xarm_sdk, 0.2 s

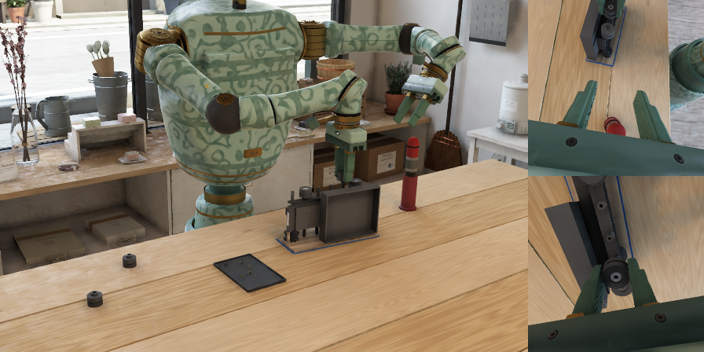R 474 54 152, 0 0 -100, -99 14 0, 29. L 455 269 256, -1 -64 -77, -99 11 -8, 46. Base. Camera 1655 -979 680, -78 53 -32, 56 83 1
right.set_servo_cartesian([474.3, 53.9, 152.3, 180.0, 0.0, -97.9])
right.set_gripper_position(222)
left.set_servo_cartesian([455.1, 269.4, 255.6, -174.1, -39.2, -100.0])
left.set_gripper_position(354)
base.move(0.0, 0.0, 0.0)

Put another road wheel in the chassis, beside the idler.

right.set_servo_cartesian([474.0, 52.9, 147.8, 179.9, -0.1, -97.8])
right.set_gripper_position(2)
left.set_servo_cartesian([455.0, 269.4, 255.6, -174.1, -39.2, -100.1])
